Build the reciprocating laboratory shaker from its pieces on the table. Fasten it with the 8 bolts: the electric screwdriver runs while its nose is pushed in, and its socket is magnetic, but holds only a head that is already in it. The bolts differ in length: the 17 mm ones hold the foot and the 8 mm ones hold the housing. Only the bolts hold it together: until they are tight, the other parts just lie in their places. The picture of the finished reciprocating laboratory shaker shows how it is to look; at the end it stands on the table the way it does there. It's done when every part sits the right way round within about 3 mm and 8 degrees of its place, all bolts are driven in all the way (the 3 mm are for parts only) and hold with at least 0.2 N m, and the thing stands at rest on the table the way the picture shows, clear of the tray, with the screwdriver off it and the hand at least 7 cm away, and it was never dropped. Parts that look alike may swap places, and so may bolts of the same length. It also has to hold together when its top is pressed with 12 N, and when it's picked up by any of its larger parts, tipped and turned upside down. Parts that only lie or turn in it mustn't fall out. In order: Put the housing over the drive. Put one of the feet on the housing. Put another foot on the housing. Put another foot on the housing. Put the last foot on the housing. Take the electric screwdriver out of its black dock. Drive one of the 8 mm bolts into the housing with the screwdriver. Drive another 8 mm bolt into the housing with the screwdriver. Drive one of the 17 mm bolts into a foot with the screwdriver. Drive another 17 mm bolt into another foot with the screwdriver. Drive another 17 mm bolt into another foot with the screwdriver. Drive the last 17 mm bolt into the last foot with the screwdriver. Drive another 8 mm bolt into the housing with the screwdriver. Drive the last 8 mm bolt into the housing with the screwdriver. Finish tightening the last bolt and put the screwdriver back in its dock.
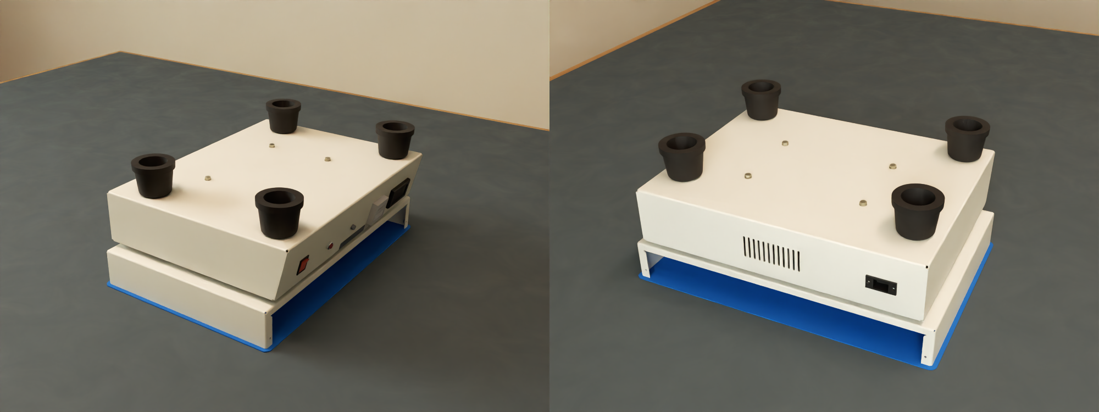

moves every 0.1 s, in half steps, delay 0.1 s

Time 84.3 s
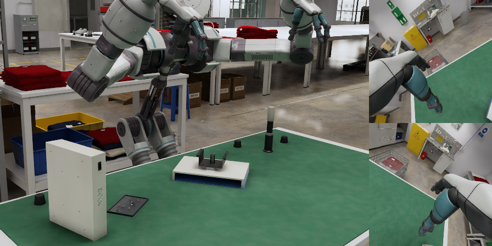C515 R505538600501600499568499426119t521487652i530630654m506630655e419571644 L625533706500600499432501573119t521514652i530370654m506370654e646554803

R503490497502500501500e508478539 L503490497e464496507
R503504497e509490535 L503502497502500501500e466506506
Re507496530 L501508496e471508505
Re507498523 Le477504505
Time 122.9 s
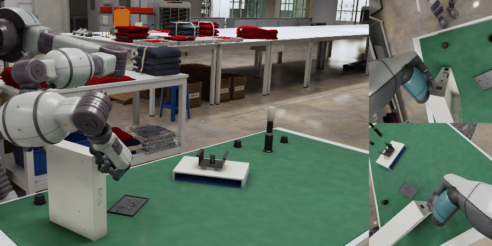C515 R447621555452569554584554506000t529555600i526560654m508555593e346587559 L393620593559568457572431490000t529446600i526440654m508446593e431563707

R495498503
R490496503 L507498498
R488496504 L508498496
R487496506 L513496494
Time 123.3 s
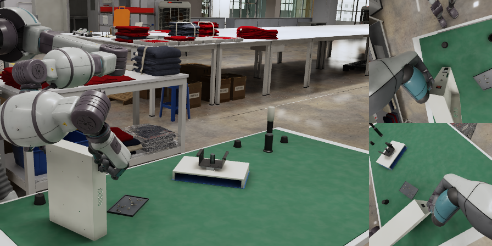C515 R445621556452569554584554506000t529555600i526560654m508555593e344588558 L395619593559568457572431490000t529446600i526440654m508446593e432562707

R487498508 L513498494
R489498507 L513500494
R492500506 L508500494
R494500506 L506500496
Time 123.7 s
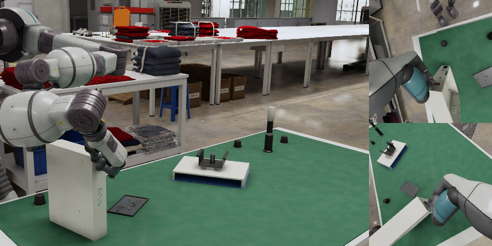C515 R443620557452569554584554505000t529555600i526561654m508555593e341589557 L396619592559568457572431490000t529446600i526440654m508446593e432562707

R492502506 L508500494i500501500
L508502494
R494504506i501496499 L509502492
Ri501495498
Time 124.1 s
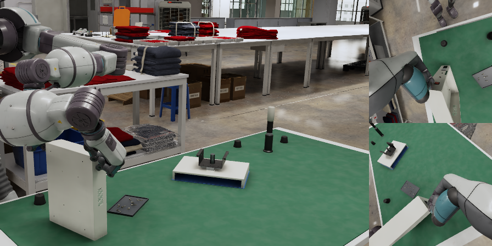C515 R443619557453569554584553505000t529555600i525564655m508555593e340589557 L396619592559569457572432490000t529445600i526439654m508446593e432562707

Ri501493498 Li501503499
hold
Ri501494498 Li501504499
Ri501492497 Li500504499
Li500505498
Ri501492497
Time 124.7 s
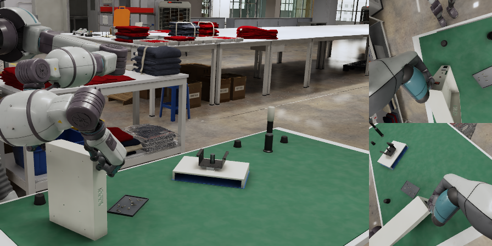C515 R443620557453569555584553505000t529555600i525564655m508555593e340589557 L396619591559569457572432490000t529445600i526438654m508446593e431562707

Ri502489496 L510502495i501506498
Ri502487496
Ri502486495
Ri502490497 Li501507498
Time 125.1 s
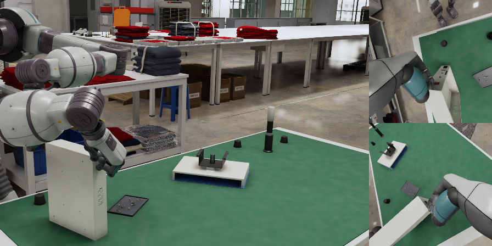C515 R443620557453569555584553505000t529555600i525563655m508555593e340590557 L397619591559569457572432490000t529445600i526438654m508446593e432562707

Ri502490496 Li501507497
Li501508497
Ri502488496 Li501507498
Ri502489496 Li501505498
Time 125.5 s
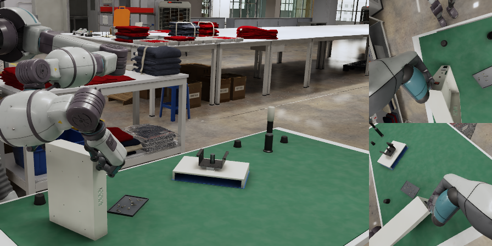C515 R443620557453569555584553505000t529555600i525563655m508555593e340589557 L397619591559569457572432490000t529446600i526439654m508446593e431562707

Ri502488496 Li501507498
Li501508497
Ri502487495 Li501507498
Ri502486495 Li501509497
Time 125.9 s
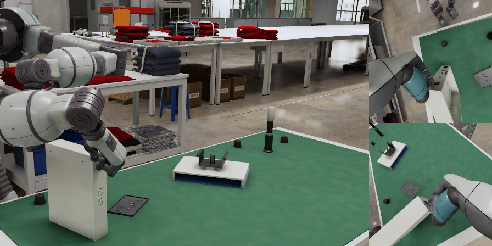C515 R443620557453569555584553505000t529555600i525562654m508555593e340589557 L396619591559569457572432490000t529445600i525438654m508446593e432562707

Li501510497
Ri503486495
Ri503485494 Li502510496
hold
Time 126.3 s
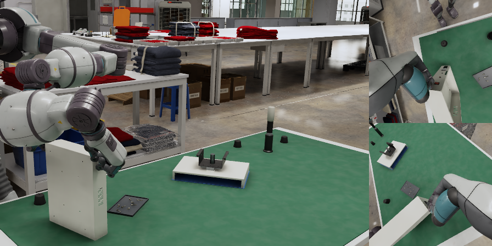C515 R443620557453569555584553505000t529554600i527561654m508555593e340589557 L396619591558569457573432490000t529445600i525438654m508446593e431562707

Ri501487495 Li502511496
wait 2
Ri502488495
Ri502487495 Li502512496
hold
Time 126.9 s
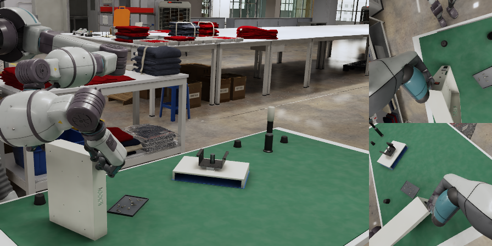C515 R443620557453569555584553505000t529554600i526561654m508555593e341589557 L396619591558569457572432490000t529445600i526440654m508446593e432562707

hold
hold
Li501510496
hold
Ri502486494
Li501509497
R492504506
hold
Ri503485494 Li501510496
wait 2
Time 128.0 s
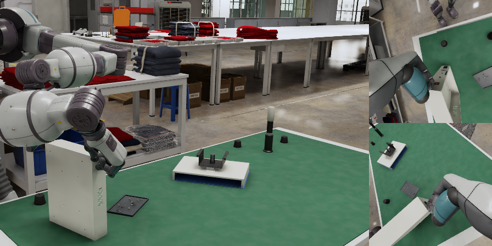C515 R443620557453569555585553505000t529554600i526560654m508555593e340590557 L396619591559569457572432490000t529446600i526440654m508446593e431562707

Li501511496
hold
hold
Li501510496
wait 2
Li501510497
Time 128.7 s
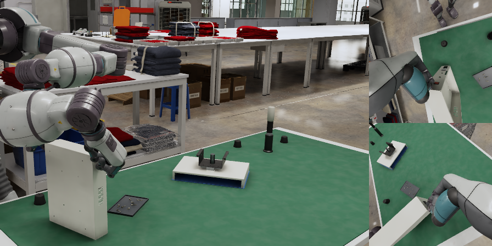C515 R443620557453569555584553505000t529554600i528560654m508555593e340590557 L396619591558569457572432490000t529446600i526440654m508446593e431562707

hold
Li501511496
Li502512495
Li502513495
hold
Li502513495
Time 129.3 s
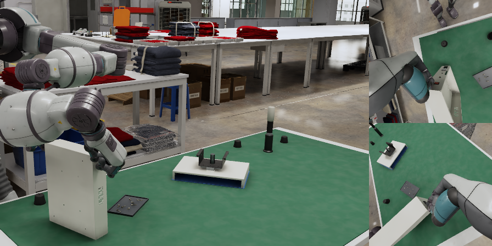C515 R443620557453569555584553505000t529554600i528560654m508555593e340590557 L396619591558569457573432489000t529445600i526439654m508446593e431562707

hold
Li502513495
Ri500485493 Li502514495
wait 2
Ri503484493 Li502512495
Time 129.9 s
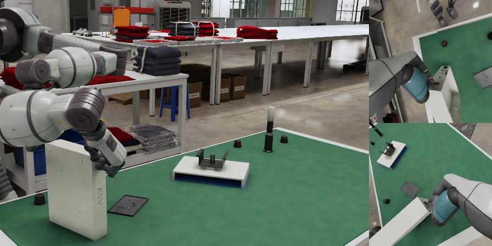C515 R443620557453569555584553505000t529555600i526559653m508555593e340589557 L396619591558569457573432489000t529446600i526440654m508446593e431562707

Ri503485494
Li502513495
hold
hold
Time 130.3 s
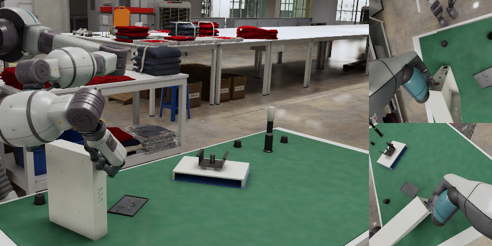C515 R443620557453569555584553505000t529554600i527559654m508555593e340589557 L396619591558569457573432489000t529445600i526440654m508446593e431562707

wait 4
Li502514494
hold
hold
hold
Li503514494
hold
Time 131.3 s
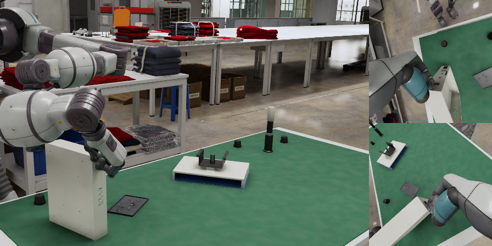C515 R443620557453569555584553505000t529554600i527560654m508555593e340589557 L396620591558569457573432489000t529445600i526440654m508446593e431562707

Li503515494
Li501515493
Ri502486493 Li499513494
hold
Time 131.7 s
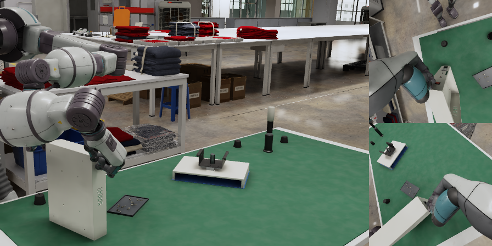C515 R443620557453569555584553505000t529554600i527559653m508555593e340589557 L396620591558569457573432490000t529445600i526441653m508446593e431562707

Ri501487494
hold
hold
hold
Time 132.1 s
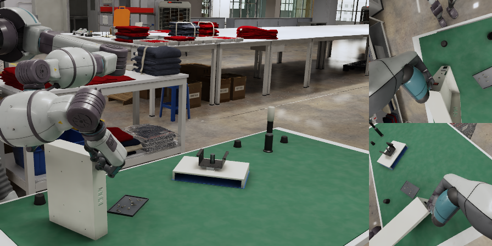C515 R443620557453569555585553505000t529555600i526560654m508555593e341589557 L396620591558569457573432489000t529445600i526441653m508446593e431562707

Ri503485493
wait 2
Ri502486494
Ri503484493
hold
Ri503485494
Ri503485493
Ri503484493
